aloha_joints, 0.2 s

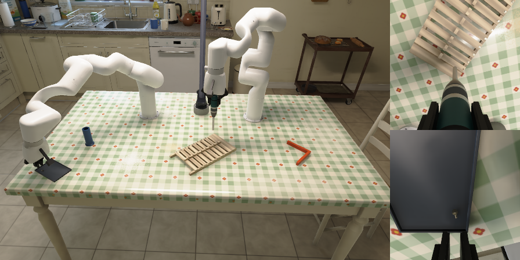R joints -34 52 2 70 -22 59 -83, 591 -753 56, -14 -27 -95, 88 -47 0, 11. L joints 21 -20 20 130 7 69 22, 334 66 263, 0 0 -100, -27 -96 0, 34. Camera 1507 12 891, -82 -3 -57, -4 100 1
[0.371, -0.344, 0.351, 2.264, 0.122, 1.203, 0.385, 0.39, -0.599, 0.906, 0.027, 1.217, -0.389, 1.023, -1.453, 0.12]

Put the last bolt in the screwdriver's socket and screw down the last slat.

[0.371, -0.345, 0.350, 2.262, 0.122, 1.206, 0.384, 0.00, -0.585, 0.904, 0.017, 1.236, -0.408, 1.005, -1.436, 0.12]
